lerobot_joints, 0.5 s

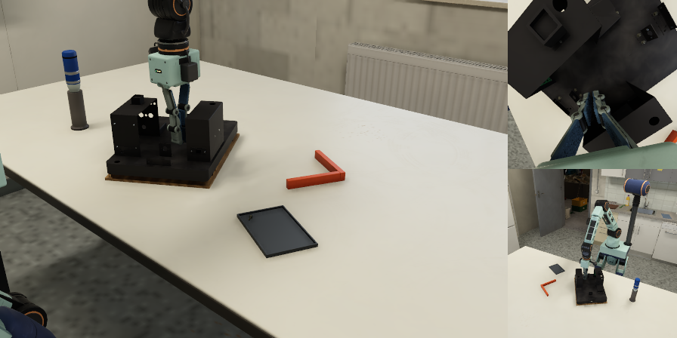R joints 20 34 15 109 -14 38 -94, 494 -69 82, 1 0 -100, 99 12 1, 6. Torso joints 322. Base. Camera -203 -953 514, 66 62 -42, 69 -73 0
{"j1.pos": 20.4, "j2.pos": 34.2, "j3.pos": 15.0, "j4.pos": 109.0, "j5.pos": -13.6, "j6.pos": 38.3, "j7.pos": -94.3, "grip.pos": 5, "t1.pos": 322.0, "forward.pos": 0.0, "left.pos": 0.0, "turn_left.pos": 0.0}

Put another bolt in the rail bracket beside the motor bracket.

{"j1.pos": 21.9, "j2.pos": 27.6, "j3.pos": 17.5, "j4.pos": 106.7, "j5.pos": -11.0, "j6.pos": 47.2, "j7.pos": -95.9, "grip.pos": 3, "t1.pos": 322.0, "forward.pos": 0.0, "left.pos": -0.2, "turn_left.pos": 0.0}
